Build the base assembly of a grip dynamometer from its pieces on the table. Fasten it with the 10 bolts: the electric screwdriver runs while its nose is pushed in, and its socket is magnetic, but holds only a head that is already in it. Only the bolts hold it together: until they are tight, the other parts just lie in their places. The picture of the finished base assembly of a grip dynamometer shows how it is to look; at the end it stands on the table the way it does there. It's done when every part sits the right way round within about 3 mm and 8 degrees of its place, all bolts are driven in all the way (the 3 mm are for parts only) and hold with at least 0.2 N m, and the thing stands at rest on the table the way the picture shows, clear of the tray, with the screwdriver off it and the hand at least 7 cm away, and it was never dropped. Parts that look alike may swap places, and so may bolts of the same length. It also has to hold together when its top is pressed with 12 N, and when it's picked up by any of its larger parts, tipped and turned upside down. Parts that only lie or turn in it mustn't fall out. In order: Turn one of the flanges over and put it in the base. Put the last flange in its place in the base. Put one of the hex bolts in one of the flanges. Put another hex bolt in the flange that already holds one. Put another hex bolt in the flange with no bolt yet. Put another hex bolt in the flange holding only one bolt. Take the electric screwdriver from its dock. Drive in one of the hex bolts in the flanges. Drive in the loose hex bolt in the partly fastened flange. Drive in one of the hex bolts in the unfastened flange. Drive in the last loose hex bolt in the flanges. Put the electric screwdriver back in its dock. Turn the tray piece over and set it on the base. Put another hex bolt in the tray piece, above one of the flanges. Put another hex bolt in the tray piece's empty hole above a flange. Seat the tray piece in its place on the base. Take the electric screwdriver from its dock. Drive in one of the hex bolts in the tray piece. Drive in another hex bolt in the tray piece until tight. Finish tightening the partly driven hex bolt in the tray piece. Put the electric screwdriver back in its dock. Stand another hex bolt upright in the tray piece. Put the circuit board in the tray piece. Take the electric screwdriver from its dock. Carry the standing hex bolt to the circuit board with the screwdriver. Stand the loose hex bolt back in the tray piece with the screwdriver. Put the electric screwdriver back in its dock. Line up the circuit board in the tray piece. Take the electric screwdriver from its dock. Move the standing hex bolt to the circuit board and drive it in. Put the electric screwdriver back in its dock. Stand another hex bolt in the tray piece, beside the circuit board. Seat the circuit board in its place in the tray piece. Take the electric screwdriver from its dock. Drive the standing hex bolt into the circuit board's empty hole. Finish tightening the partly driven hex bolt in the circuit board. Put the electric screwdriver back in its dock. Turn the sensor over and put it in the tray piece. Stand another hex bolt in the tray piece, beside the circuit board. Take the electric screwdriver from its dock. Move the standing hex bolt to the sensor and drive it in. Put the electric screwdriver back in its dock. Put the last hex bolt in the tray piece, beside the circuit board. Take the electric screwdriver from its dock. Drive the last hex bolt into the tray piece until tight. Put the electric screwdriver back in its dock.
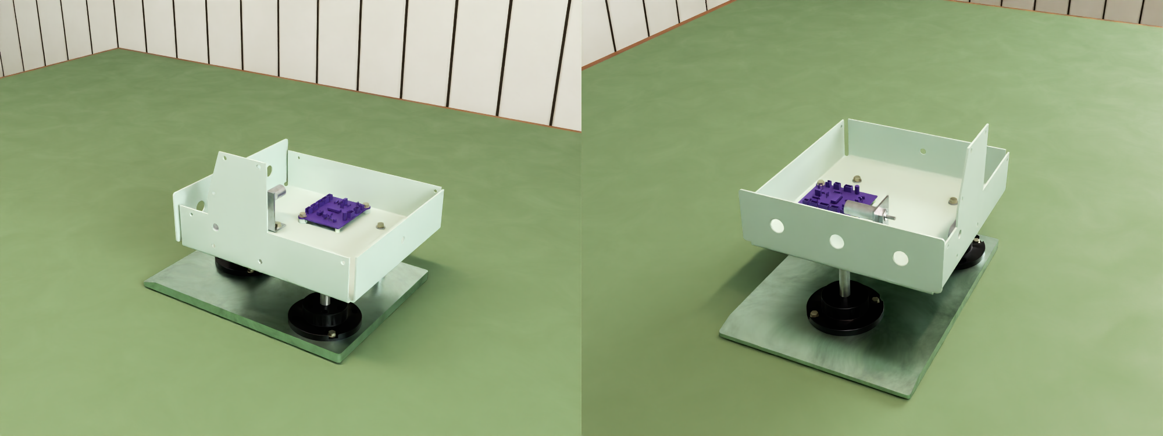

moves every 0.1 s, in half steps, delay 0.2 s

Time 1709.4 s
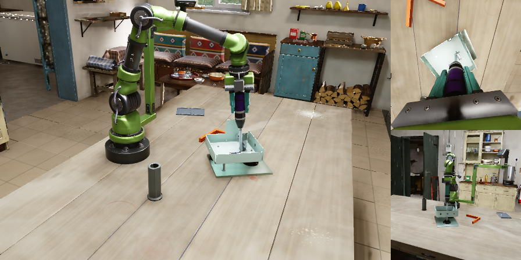C524 R543599508512599500598488485037e461524514

hold
hold
hold
hold
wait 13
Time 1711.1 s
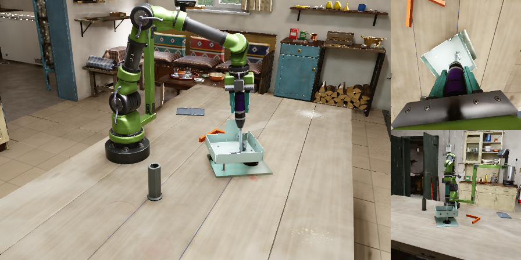C524 R543599508512599500598488485037e461524514

hold
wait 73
R496496500
R491476500
R481460486501498502500
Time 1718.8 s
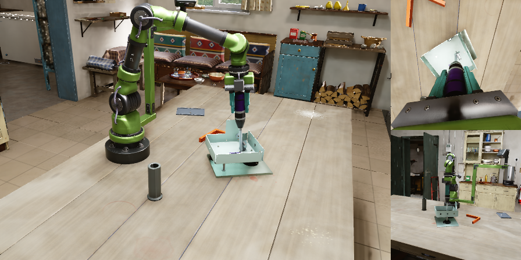C524 R543598508512599500598488485037e461524514

R470446467499496503500
R457454447499494503500
R443468433499492503500
R433478426499490503500
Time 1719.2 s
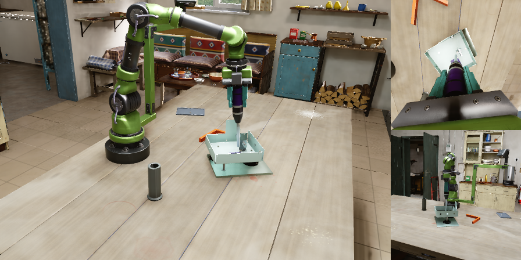C524 R539591503511599500599489487037e455522516

R432480425497488503500
R431480427498488505500
R430480428500488504500
R428480433500488504500
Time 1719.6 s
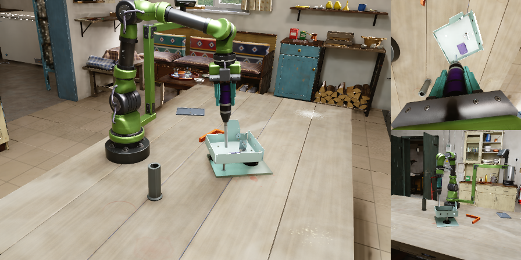C524 R523586486508600500600492496037e448521518

R425480439498490505500
R424480441497490503500
R423480442497488503500
R420478445500488504500
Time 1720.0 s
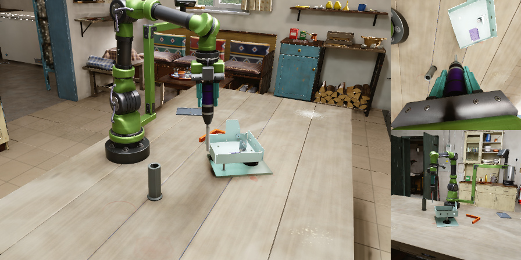C524 R509582474505600499600495503037e443521521

R417476449500488504500
R414476452498488505500
R409478456498488505500
R416486462500488504500
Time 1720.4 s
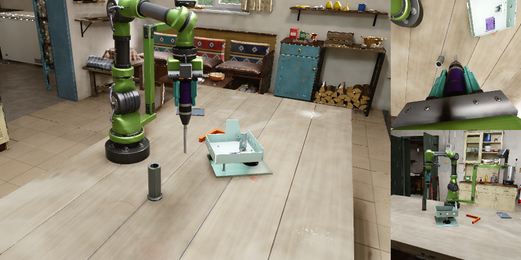C524 R489578461502600499599498513037e440521523

R432500468499490503500
R456514480499494503500
R483526490
R497522497
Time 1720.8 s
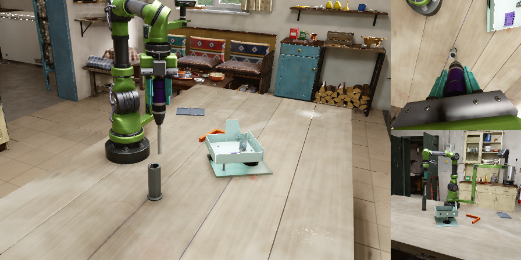C524 R475577455500600499598500520037e439521524

R502510499
hold
hold
hold
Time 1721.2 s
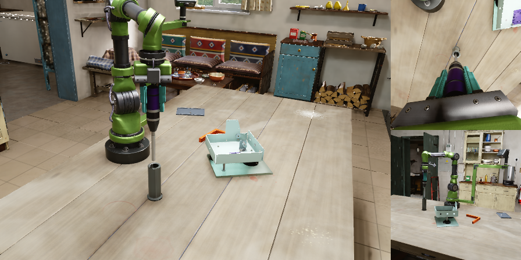C524 R474581454500600499598501520037e439521524

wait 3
R500504500
R500520500
R500540500502500499500
R499562498
